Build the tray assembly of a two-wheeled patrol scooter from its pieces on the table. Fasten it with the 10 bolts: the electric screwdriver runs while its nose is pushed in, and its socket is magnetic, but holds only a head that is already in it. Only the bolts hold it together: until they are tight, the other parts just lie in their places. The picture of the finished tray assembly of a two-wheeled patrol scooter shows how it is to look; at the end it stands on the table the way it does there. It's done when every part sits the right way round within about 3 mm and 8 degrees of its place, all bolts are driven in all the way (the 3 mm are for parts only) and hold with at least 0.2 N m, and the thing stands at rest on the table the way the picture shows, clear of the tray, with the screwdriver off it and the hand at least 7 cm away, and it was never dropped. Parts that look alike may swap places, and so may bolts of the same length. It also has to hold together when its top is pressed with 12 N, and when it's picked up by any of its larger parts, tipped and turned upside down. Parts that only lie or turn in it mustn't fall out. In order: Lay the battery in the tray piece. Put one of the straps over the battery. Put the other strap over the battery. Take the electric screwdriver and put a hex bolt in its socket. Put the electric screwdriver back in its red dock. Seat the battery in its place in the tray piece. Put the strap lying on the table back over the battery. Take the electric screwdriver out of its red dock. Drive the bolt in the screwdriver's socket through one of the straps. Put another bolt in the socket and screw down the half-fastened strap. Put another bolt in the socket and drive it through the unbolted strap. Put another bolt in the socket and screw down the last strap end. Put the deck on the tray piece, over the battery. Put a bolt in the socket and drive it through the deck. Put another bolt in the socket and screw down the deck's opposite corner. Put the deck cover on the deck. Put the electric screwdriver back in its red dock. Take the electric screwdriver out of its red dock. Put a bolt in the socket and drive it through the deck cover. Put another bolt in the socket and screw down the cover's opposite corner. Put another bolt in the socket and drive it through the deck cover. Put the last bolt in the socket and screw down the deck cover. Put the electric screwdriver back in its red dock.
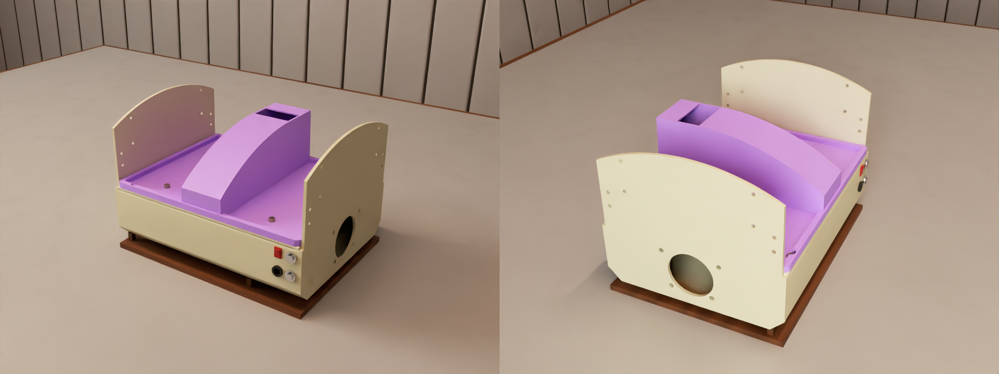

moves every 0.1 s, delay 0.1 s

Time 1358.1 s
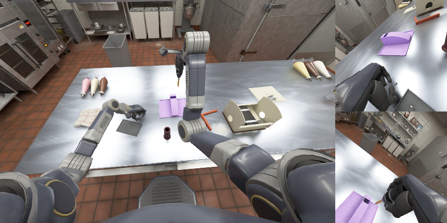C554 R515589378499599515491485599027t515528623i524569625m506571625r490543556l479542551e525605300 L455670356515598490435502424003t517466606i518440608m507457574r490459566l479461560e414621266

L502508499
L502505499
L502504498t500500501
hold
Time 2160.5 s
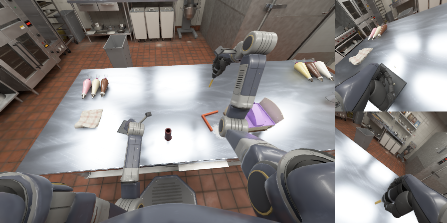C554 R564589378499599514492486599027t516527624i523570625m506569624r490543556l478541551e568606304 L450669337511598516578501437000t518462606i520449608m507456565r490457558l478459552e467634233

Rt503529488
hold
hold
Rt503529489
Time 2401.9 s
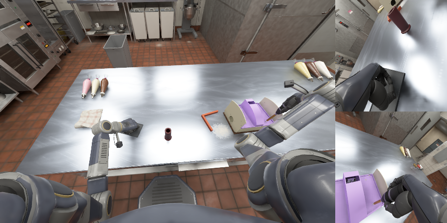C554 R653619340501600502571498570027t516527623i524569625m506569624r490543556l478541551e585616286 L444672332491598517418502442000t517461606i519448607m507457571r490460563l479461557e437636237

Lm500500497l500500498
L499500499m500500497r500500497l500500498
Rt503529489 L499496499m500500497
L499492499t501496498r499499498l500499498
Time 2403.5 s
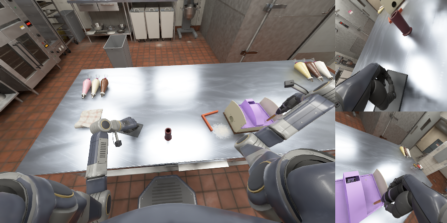C554 R653619339501600502571498570027t516527623i524569625m506569624r490543556l478541551e585616286 L444668332490598517418502443000t518461606i519448608m507455565r490458557l478459552e436635238

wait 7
Ri497485495 Lt500497498
hold
hold
Ri498485496
hold
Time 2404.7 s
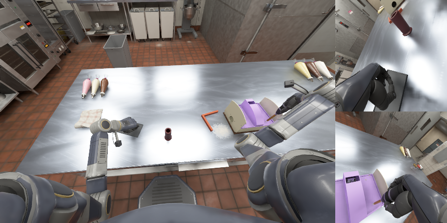C554 R653619339501600502571498570027t516527623i523570625m506569624r490543556l478541551e585616286 L444668332490598517418502443000t518461606i519448608m507455565r490458557l478459552e436635238

hold
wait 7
Li501504497
hold
hold
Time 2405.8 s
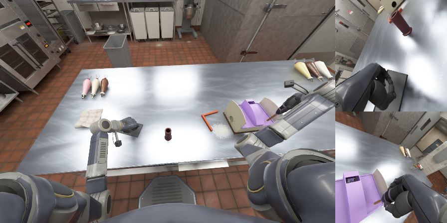C554 R653619339501600502571498570027t516527623i523570625m506569624r490543556l478541551e585616286 L444668332490598517418502443000t518461606i519448608m507455565r490458557l478459552e436635238

hold
hold
Rt502529489
L499499499500504500500
L498499499500516500500t500497499e476495509
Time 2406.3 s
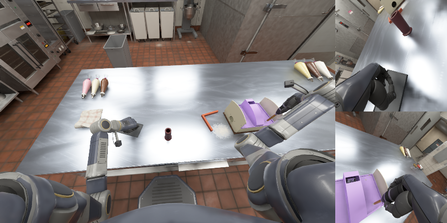C554 R653619339501600502571498570027t516527623i523570625m506569624r490543556l478541551e585616286 L444668332491598517417502445000t518461606i519448608m507455565r490458557l478459552e435635238

L498500498500529500500
L497501498500541499500
L498501499500549499500
L498500499500551500500
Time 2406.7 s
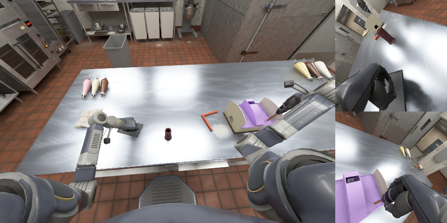C554 R653619340501600502571498570027t516527623i523570625m506569624r490543556l478541551e585616286 L444669332501598519400501500000t518461606i519448608m507455565r490458557l478459552e417628251

L499499500500549500500
L499499500500545499500
L499500500500540499500e492473542
L499502500500534500500
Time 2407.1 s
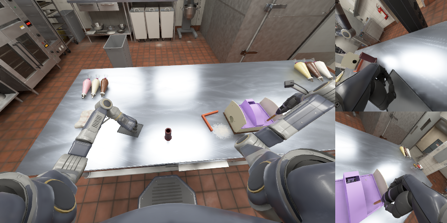C554 R653619339501600502571498570027t516527623i523570625m506569624r490543556l478541551e585616286 L444669332514598514424502565000t518461606i519448608m507455565r490458557l478459552e408616270

Rt501529490 L498503499500526500500
L499505498500516500500
L499507498500508500500
Ri499485496 L500506499500503500500
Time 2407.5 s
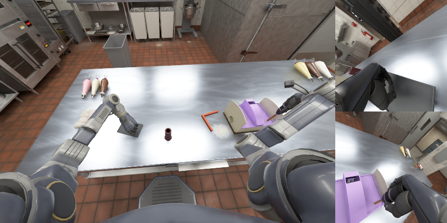C554 R653619339501600502571498570027t515527624i523570625m506569624r490543556l478541551e585616285 L444671332517598509445502583000t518461606i519448608m507455565r490458557l478459552e410612278

Rt502529489 L500503500
hold
L499501499
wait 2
Rt503529489
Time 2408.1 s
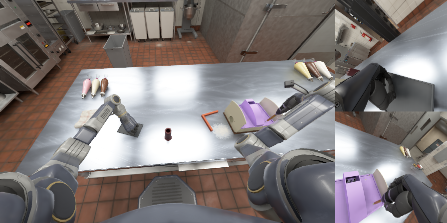C554 R653619339501600502571498570027t515527624i523569625m506569624r490543556l478541551e585616286 L444672332517598509445502584000t518461606i519448607m507455565r490458557l478459552e410612279

hold
Lt500498499i500502498
Lt500499500i500501500
Lt500501500i500499500
Lt500503500i500497500
Lt500503500
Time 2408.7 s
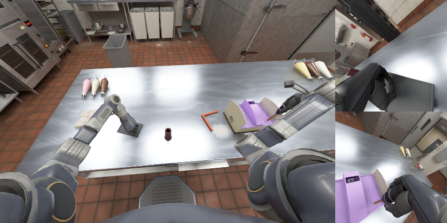C554 R653619339501600502571498570027t515527624i523569625m506569624r490543556l478541551e585616286 L444672332517598509445502584000t518462606i519448607m507455565r490458557l478459552e410612279

L499501499500500500500
Lt500505501i499493501m500500501r500500501l500500501
Lt500506501i499492502m500501505r500501504l500501504
Lt500506502i499492502m500500506l500501503
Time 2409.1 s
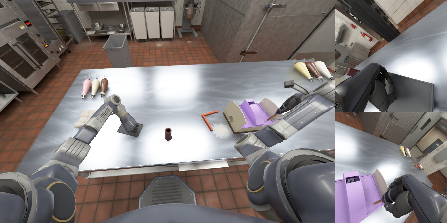C554 R653619339501600502571498570027t515527624i523569625m506569624r490543556l478541551e585616286 L444672332517598509445502584001t518465606i519443607m507456565r490458558l478459552e410612279

Lt500504501i499494502m499500506
Lm499500505r500501506l501501504
Lt500499500i500501500r500501505
Lt500496499i500504499m500500499r500500501l501500501
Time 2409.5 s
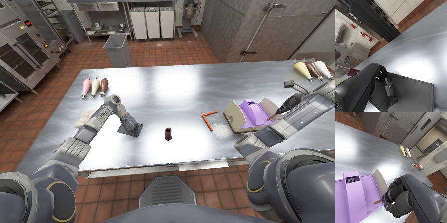C554 R653619339501600502571498570027t515527624i523569625m506569624r490543556l478541551e585616286 L444672332517598509445502584007t518469606i518438607m506456573r490460564l479461557e410612279

Lm500500497r500500497l500500498
Rt504529489 Lt500497499i500503499
Lt500498499i500502500m500500497r500500497l500500498
Lm500500497r500500497l501499498
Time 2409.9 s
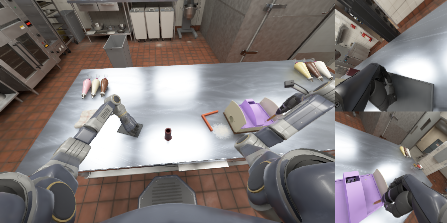C554 R653619339501600502571498570027t516527624i523569625m506569624r490543556l478541551e585616286 L444672332517598509445502584001t518465605i519442606m506456570r490460562l479461556e410612279

Lt500502501i500497502m500500502r500499503l500500504
Li499496502m500499504r500500505
Rt502529488
Li499496502m500500502
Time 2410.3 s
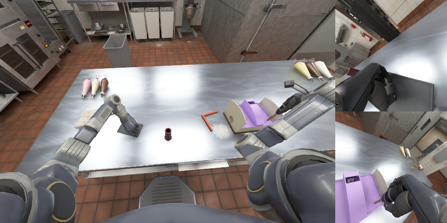C554 R653619339501600502571498570027t517527624i523570625m506569624r490543556l478541551e585616286 L444672332517598509445502584002t518466606i518441607m506456572r490460565l479461559e410612279

Li499497502m500500502
Rt502529489 Lt500501501
Lm500500501
Li499497503
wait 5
Rt501529489 L500498498
L500493498
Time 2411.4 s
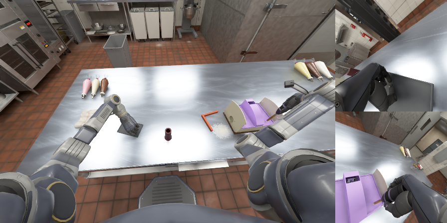C554 R653619339501600502571498570027t517527624i523570625m506569624r490543556l478541551e585616286 L444672332517598509445502584004t518467607i518439608m506456574r490460566l479461560e410612279

L500485498500497500500
L499476498500492501500i501502499
L499468497499486501500i501502498
L499461497499480501500e485497488
